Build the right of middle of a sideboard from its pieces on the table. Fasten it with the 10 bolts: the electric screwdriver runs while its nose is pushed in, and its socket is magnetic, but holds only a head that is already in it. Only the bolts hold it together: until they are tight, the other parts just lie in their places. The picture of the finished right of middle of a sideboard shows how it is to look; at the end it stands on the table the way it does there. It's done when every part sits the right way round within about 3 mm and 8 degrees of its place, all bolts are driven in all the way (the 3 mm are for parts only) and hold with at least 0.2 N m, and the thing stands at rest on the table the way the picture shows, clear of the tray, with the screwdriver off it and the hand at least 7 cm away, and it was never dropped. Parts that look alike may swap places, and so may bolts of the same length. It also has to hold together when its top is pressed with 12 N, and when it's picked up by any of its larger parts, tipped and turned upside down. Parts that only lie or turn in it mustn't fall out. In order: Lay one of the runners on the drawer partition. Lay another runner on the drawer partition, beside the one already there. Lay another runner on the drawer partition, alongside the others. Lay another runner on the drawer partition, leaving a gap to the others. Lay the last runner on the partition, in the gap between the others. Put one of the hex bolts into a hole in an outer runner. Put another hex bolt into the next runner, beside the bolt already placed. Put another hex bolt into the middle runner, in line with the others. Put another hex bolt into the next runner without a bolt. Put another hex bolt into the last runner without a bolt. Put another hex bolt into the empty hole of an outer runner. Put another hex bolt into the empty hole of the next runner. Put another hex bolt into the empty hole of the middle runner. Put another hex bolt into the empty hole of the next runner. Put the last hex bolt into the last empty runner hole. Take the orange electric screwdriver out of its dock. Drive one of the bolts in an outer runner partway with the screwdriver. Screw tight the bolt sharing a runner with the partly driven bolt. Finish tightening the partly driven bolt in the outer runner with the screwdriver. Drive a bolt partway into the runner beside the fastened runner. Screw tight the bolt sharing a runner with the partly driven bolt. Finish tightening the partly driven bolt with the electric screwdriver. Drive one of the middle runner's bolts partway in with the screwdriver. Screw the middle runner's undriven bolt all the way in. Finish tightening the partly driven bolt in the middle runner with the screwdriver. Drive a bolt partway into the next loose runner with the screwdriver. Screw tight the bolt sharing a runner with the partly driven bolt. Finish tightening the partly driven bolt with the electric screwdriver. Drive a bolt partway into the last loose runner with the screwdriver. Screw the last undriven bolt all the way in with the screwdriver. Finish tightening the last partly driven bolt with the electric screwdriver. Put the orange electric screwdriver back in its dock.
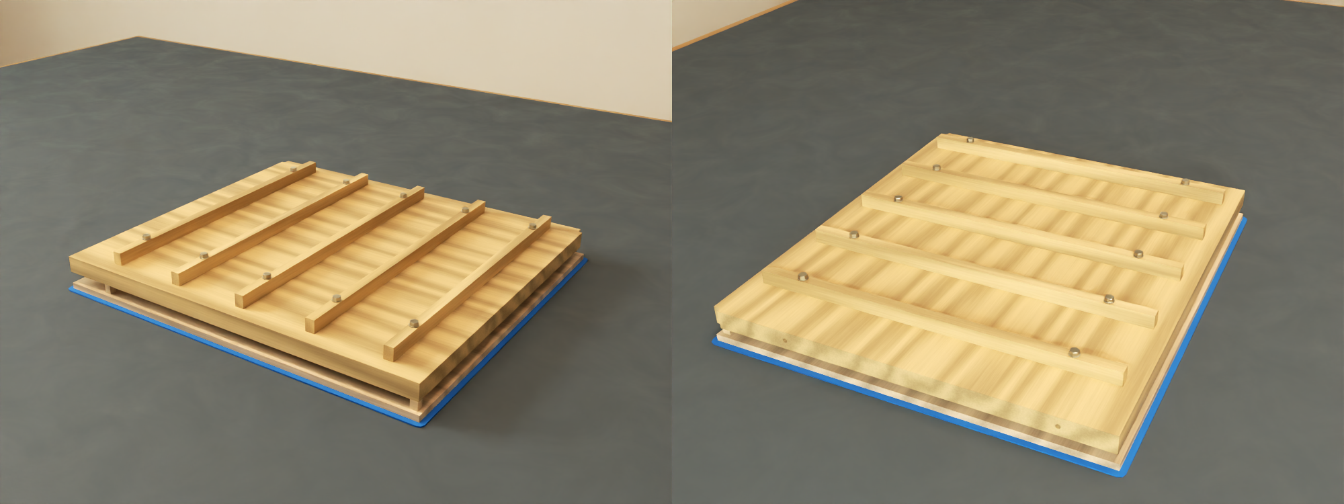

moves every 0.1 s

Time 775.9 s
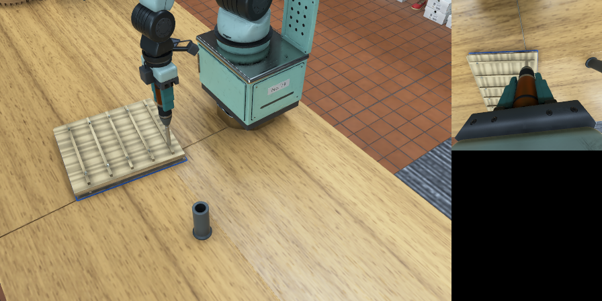C547 R460686466499600499557499418035e486553491

hold
hold
R500503501
hold
hold
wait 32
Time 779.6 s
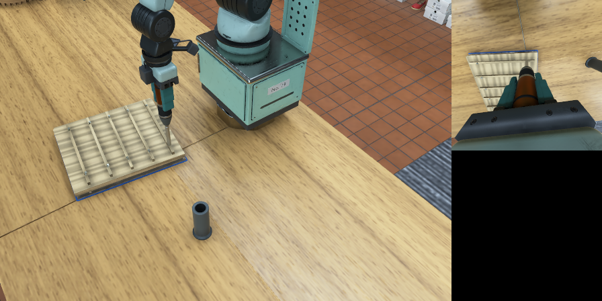C547 R460686466499600498557499418035e486553491

hold
hold
hold
hold
hold
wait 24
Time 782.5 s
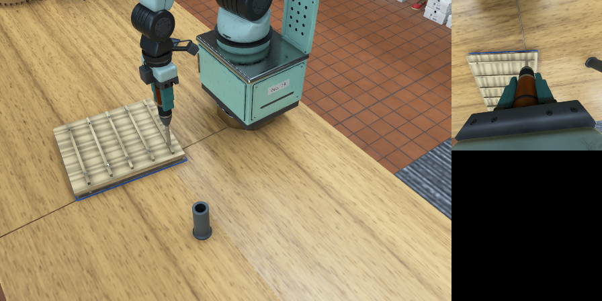C547 R460686466499600498557499418035e486553491

hold
hold
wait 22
R500498500
R499492501
R497486499
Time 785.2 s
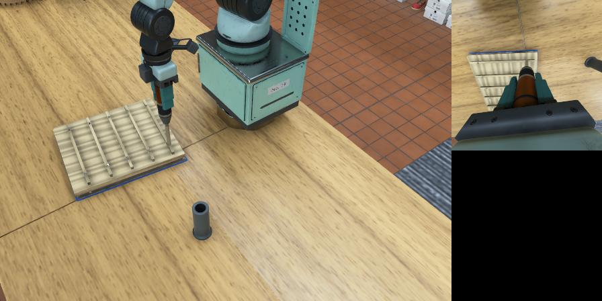C547 R460684466500600498557499418035e487553492

R492480497
R483482491
R475490487e495503493
R474498486
R478502488
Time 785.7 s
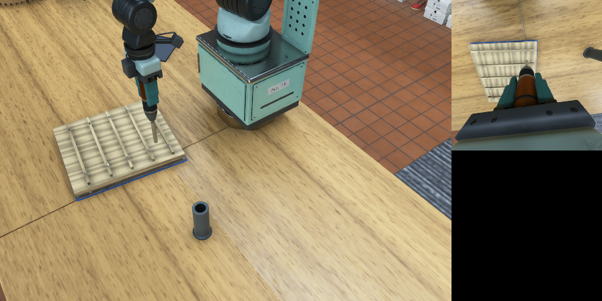C547 R451678461500600498557499418035e487553492

R486505492
R495507496
R499506499
R500504500
hold
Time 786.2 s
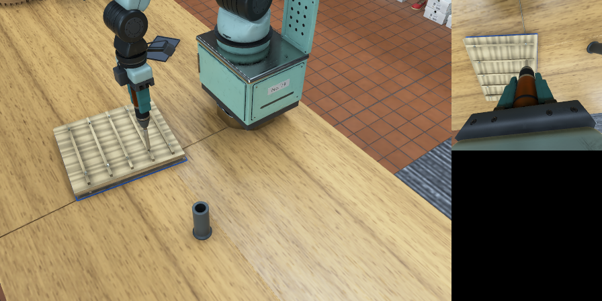C547 R447682459499600498557499418035e483555489

hold
hold
R500499500
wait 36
R499499500
R499500500500500499500
R499501500
R499501500
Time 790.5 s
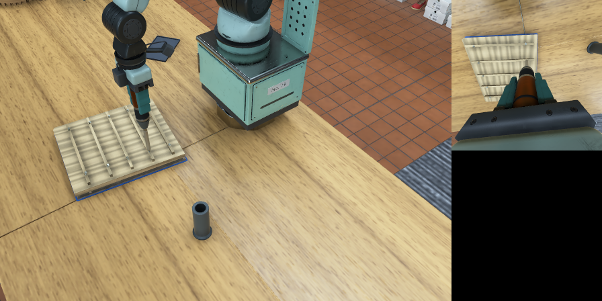C547 R446682459500600498557499418035e482556488

hold
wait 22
R500500500
R500501500
R500501500
R500501501500502500500
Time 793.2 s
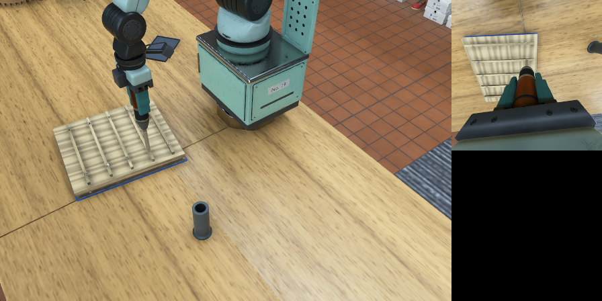C547 R446683459500600498557498418035e481556488

R500500501500514499500
R500500500500528499500
R500500499501534500500
R500500500500535500500
R500499500500534500500
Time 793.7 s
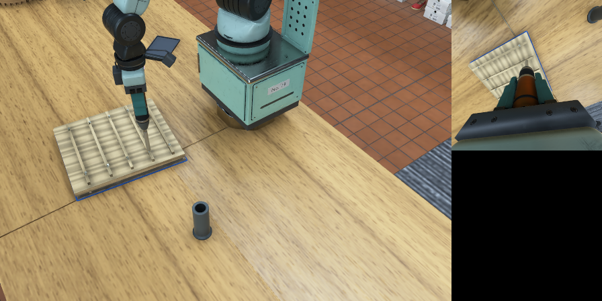C547 R446683459500600498513498401035e483556485

R500499500500534500500
R500499500500534500500
R500499500500535500500
R500499500500535500500
R500499500500534500500
